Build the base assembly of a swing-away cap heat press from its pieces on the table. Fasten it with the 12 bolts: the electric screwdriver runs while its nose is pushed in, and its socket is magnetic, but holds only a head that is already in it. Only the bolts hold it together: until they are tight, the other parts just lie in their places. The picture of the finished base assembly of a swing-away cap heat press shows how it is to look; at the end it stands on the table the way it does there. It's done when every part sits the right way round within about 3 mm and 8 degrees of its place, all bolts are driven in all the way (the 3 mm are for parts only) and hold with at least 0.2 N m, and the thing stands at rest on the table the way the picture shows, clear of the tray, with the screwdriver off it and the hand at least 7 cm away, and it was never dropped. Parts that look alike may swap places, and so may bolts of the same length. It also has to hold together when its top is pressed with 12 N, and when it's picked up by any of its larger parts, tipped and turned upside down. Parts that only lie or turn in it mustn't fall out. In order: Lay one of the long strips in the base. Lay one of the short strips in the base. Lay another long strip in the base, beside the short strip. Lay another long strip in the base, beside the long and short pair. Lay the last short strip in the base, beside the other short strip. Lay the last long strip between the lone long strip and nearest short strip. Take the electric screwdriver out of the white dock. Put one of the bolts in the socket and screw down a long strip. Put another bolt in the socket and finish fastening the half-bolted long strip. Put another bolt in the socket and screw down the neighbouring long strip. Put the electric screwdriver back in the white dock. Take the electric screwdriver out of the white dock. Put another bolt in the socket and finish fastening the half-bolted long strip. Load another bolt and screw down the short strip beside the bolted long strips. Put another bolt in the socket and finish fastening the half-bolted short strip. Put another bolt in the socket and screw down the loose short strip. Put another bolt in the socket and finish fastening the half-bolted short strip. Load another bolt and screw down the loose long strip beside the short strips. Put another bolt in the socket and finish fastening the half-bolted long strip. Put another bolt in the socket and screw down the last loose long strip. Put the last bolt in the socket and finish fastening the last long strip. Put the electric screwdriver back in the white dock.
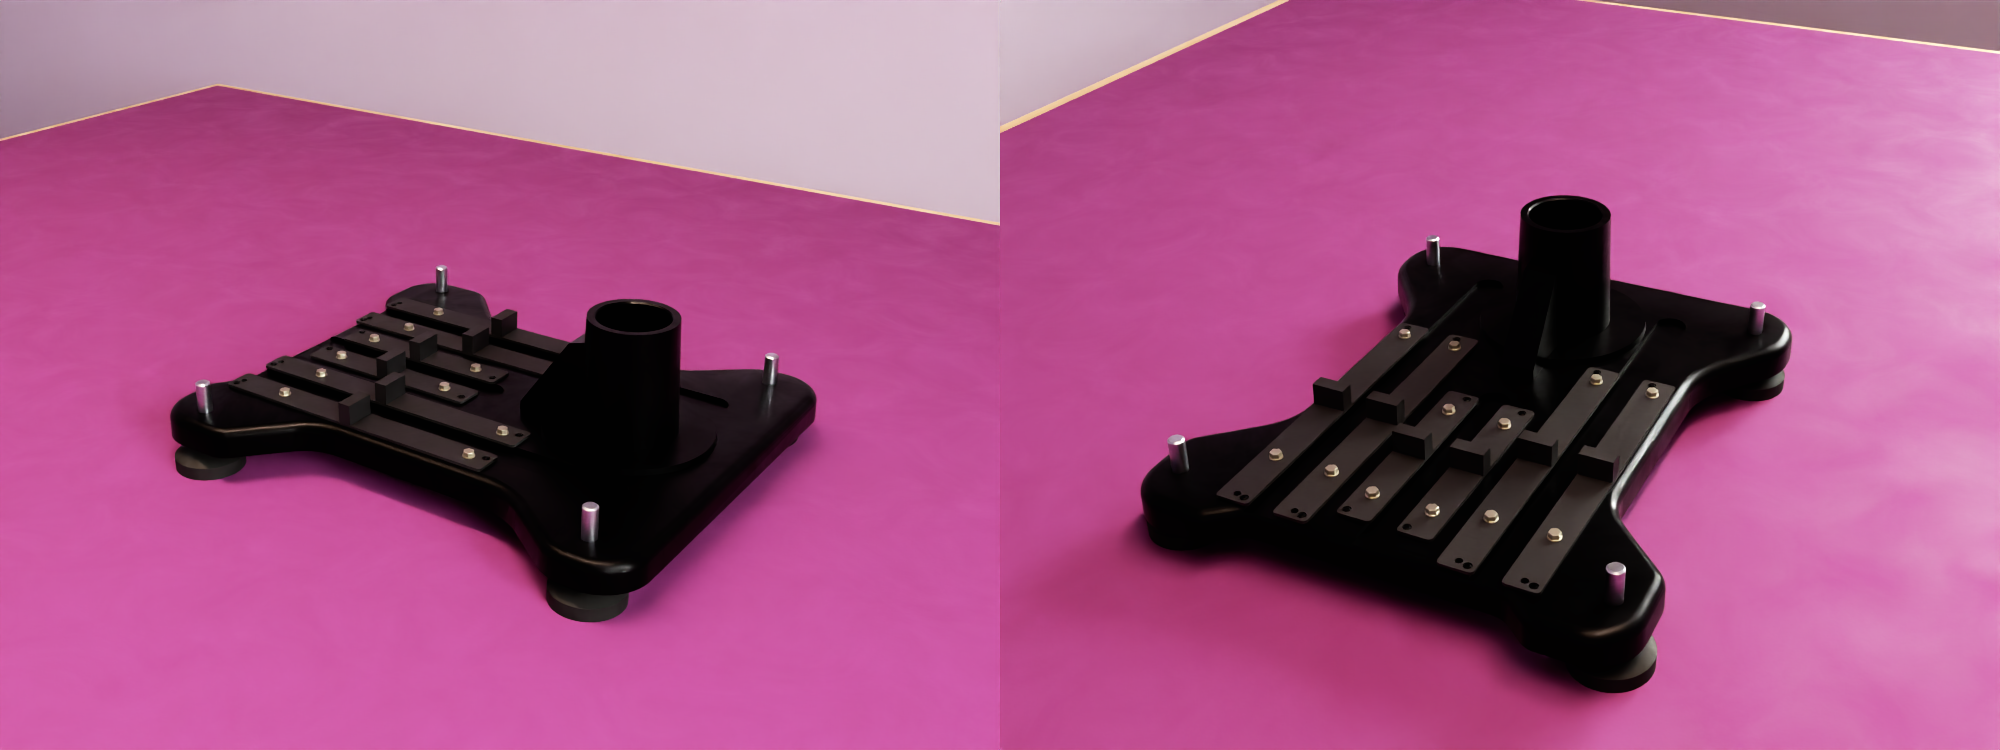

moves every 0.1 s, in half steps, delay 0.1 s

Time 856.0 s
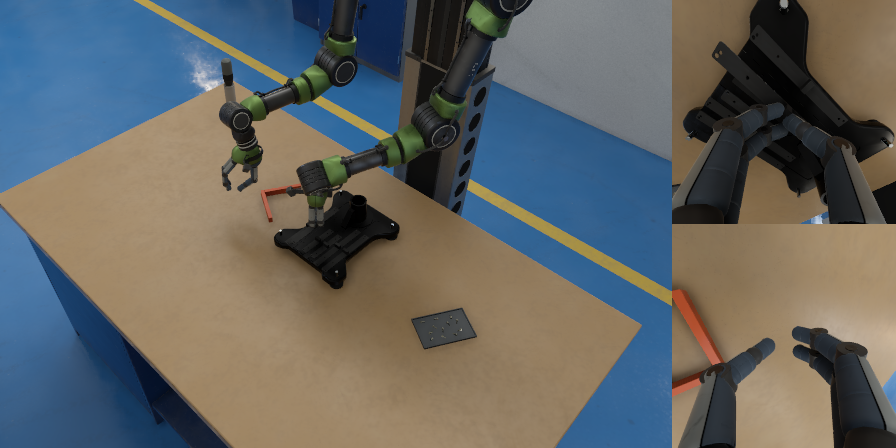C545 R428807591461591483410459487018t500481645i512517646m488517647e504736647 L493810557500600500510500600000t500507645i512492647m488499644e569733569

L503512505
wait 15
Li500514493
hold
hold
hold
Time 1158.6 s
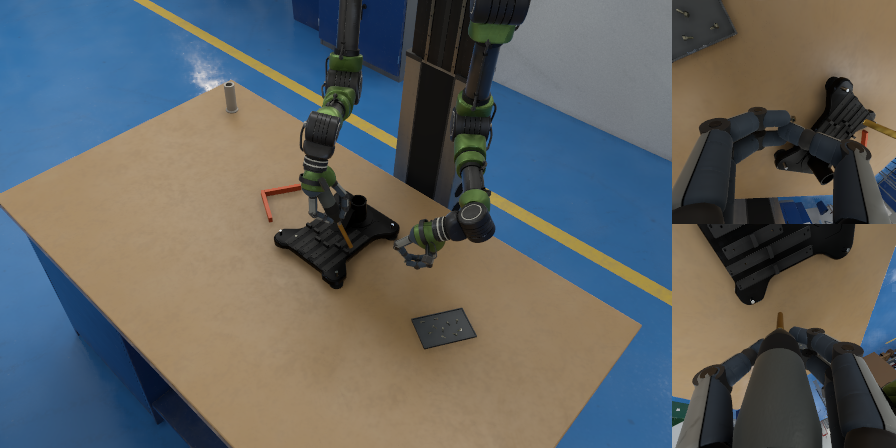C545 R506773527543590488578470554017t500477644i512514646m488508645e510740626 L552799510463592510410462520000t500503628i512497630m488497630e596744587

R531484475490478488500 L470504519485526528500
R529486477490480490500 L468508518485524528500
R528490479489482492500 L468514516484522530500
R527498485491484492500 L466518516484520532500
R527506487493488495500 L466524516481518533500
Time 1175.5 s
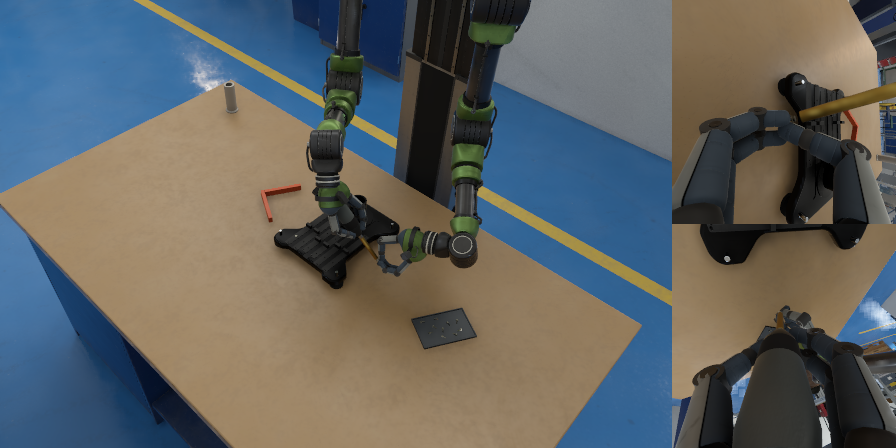C545 R519778520554584491557472577017t500477644i512514646m488508645e510739624 L535809517425566502448439559000t500503628i512497630m488497630e596745582

hold
hold
hold
Ri500477488
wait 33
R500498502
hold
R502500502
hold
R502500502
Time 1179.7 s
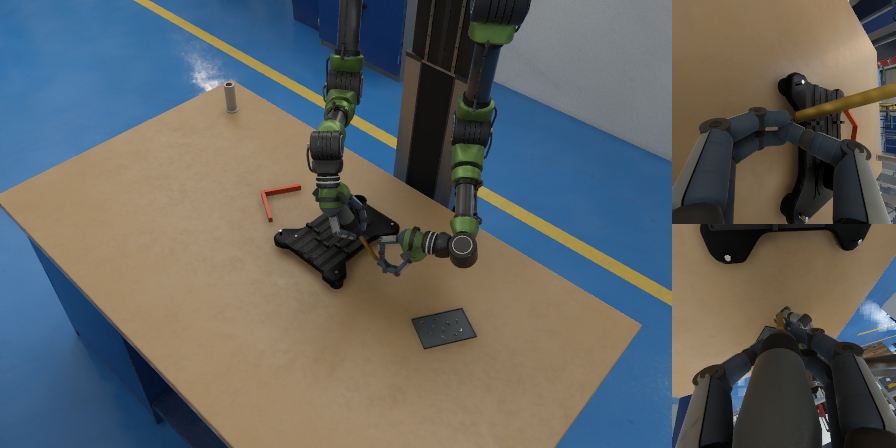C545 R519779520554584490557473578017t500477644i512514646m488508645e511740624 L535809517425566502448439559000t500503628i512497630m488497630e596745582

R502500502
R502500502498496502500
R502498502493490503500
R501498504491486502500
R501498504491488502500
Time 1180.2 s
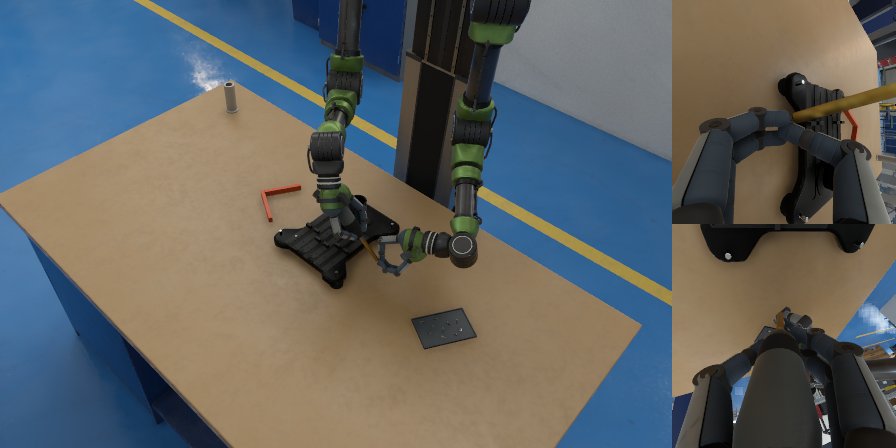C545 R519780520553584490554475580017t500477644i512514646m488508645e511740624 L535809517425566502448439559000t500503628i512497630m488497630e596745582

R499498504496496501500
R499500504502504498500
R500500502507510497500
R500498500509514498500
R500498500511516498500
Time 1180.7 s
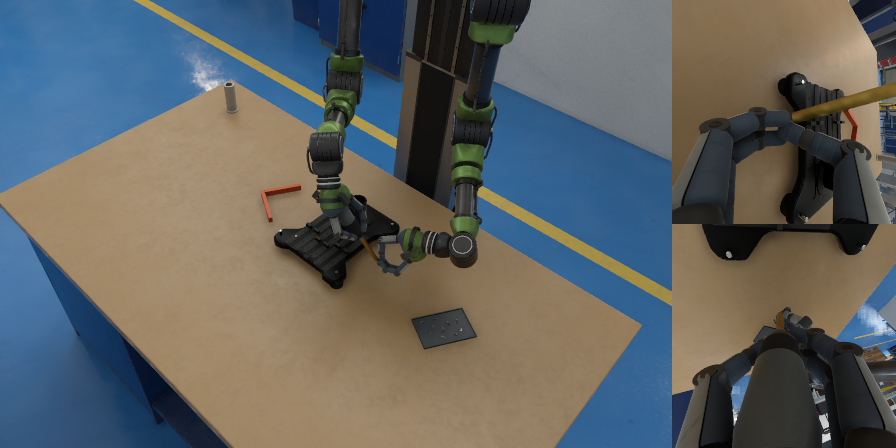C545 R519780520554584490554475580017t500477644i512514646m488508645e511740625 L535809517425566502448439559000t500503628i512497630m488497630e596745582

R502496500510516500500
hold
R504498503502504500500
R502500502498496502500
R501500504494490501500
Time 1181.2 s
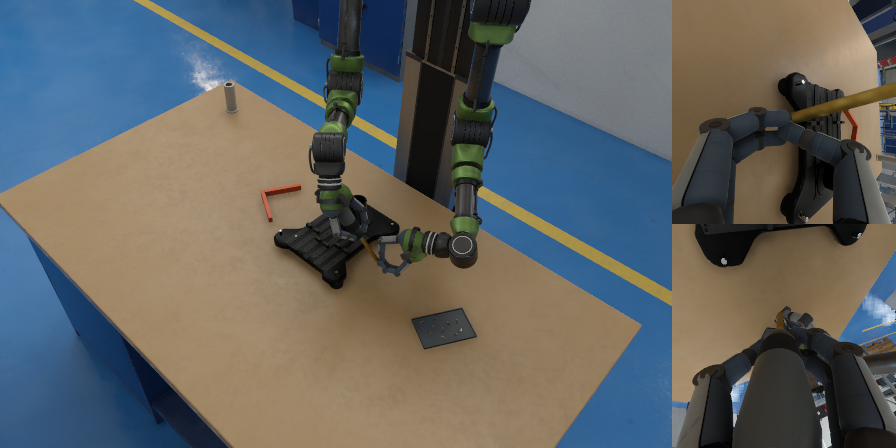C545 R520780520553584490560471574017t500477644i512514646m488508645e511739624 L535809517425566502448439559000t500503628i512497630m488497630e596745582

hold
R499498504
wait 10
Lt500498499i500502499m500502499
Lt500499500i500501499
Rm500489495 Lm500501499
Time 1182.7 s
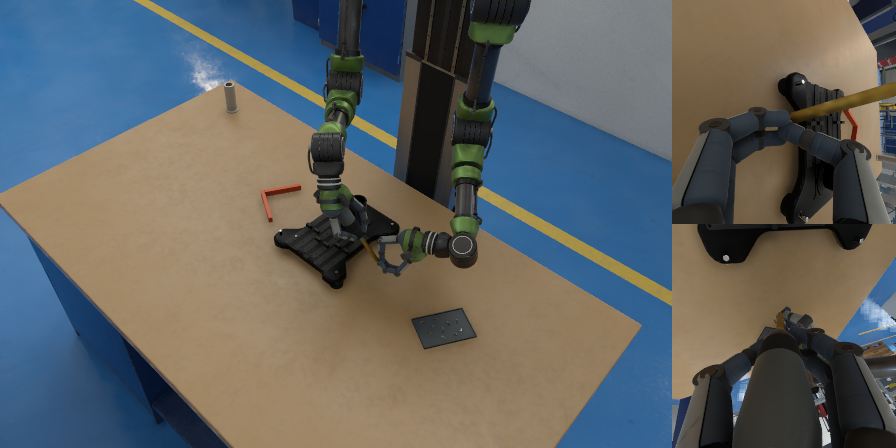C545 R520780520554584490557473578017t500477644i512514646m488508645e511739624 L535809517425566502448439559000t500503628i512497630m488497630e596745582

Lt500500501m500501500
Lt500501501i500501500
Li500500499m500501500
Lt500502501i500500499
hold
